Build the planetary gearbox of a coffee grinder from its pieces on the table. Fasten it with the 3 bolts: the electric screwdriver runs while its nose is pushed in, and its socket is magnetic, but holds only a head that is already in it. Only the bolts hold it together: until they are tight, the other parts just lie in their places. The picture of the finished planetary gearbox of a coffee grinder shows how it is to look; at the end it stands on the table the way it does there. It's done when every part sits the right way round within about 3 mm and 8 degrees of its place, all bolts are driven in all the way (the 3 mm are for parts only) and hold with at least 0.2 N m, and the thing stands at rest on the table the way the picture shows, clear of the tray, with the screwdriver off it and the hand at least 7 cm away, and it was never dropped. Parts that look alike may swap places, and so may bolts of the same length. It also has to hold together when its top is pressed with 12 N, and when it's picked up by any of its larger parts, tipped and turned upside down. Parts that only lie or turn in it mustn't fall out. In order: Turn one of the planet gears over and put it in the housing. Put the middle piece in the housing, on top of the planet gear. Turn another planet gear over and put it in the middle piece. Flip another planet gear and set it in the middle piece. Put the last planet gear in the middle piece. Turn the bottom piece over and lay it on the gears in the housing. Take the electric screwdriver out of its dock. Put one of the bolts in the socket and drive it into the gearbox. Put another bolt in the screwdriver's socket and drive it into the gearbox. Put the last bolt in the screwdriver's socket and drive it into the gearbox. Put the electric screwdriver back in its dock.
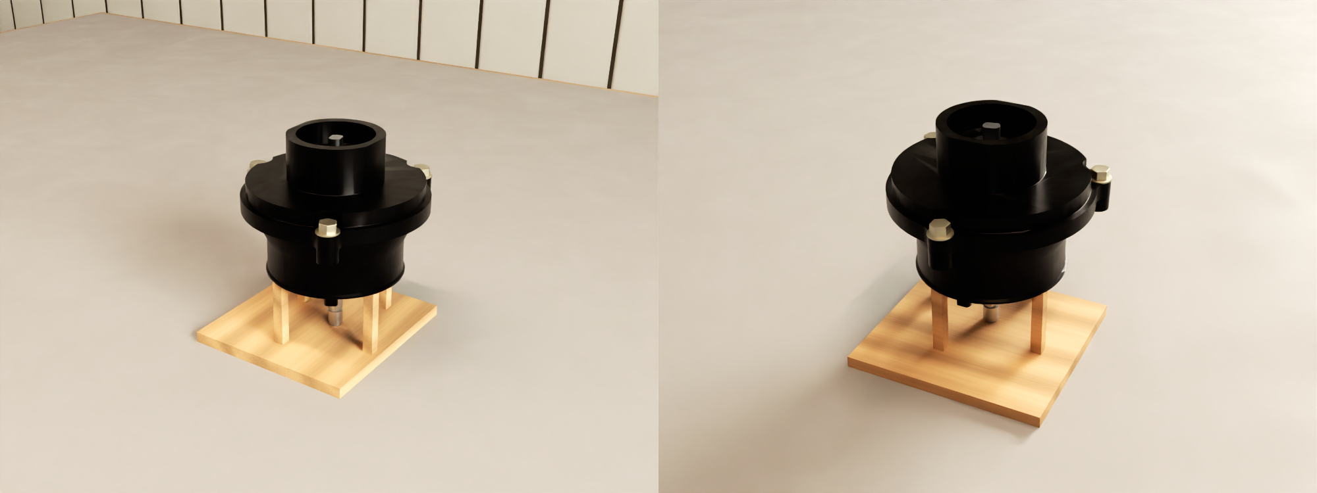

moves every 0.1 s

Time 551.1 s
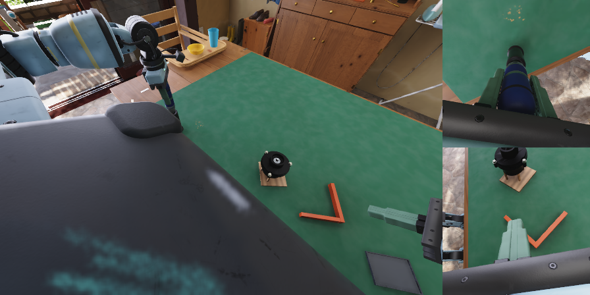C555 R589596273448570549569501572000e613575171 L449596373507600501511500401037e386537322 E545555

L500503500
L500504500
L500504499
L500504499
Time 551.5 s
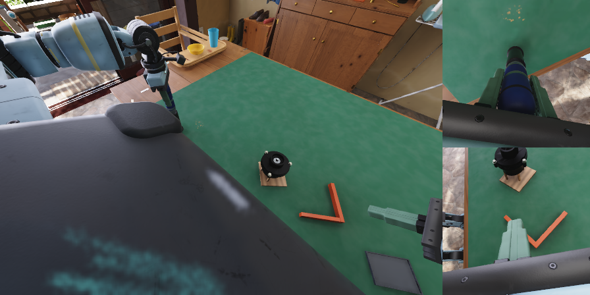C555 R589596273448570549569501572000e613575171 L449598372507600501511500401037e386537322 E545555

L499503500
L500499500
hold
hold
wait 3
